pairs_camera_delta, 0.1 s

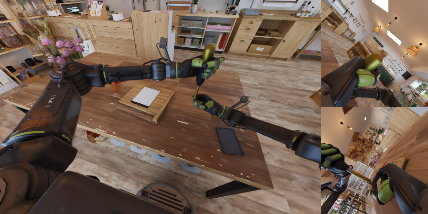R 151 -28 516, -96 3 -28, -21 -71 67, 0, tips 18 39 106, 20 52 108, 7 45 63, -10 43 56, -22 42 51. L 199 -121 348, 69 47 -54, -70 61 -37, 0, tips 36 -63 102, 19 -35 72, 6 -34 71, -9 -29 66, -21 -28 66. Base. Head 17 47. Camera 544, 0 -68 -73

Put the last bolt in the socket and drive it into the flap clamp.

R: position x=+0 y=+3 z=+4 rotation rx=-0.2 ry=+0.5 rz=+0.6 thumb thumb_x=+1 thumb_y=+4 thumb_z=-2 index index_x=+0 index_y=-3 index_z=-3 middle middle_x=+0 middle_y=+0 middle_z=+1 ring ring_x=+0 ring_y=+0 ring_z=+0 little little_x=+0 little_y=+0 little_z=+0 | L: position x=+0 y=+0 z=+0 rotation rx=+0.3 ry=-0.2 rz=+0.2 grip=+1 thumb thumb_x=-2 thumb_y=-3 thumb_z=-1 index index_x=+1 index_y=-9 index_z=-14 middle middle_x=+0 middle_y=-11 middle_z=-17 ring ring_x=-2 ring_y=-14 ring_z=-12 little little_x=-1 little_y=-11 little_z=-19 | base forward=+0 left=+0 turn_left=+0.0 | head pan=-0.1 tilt=+0.0
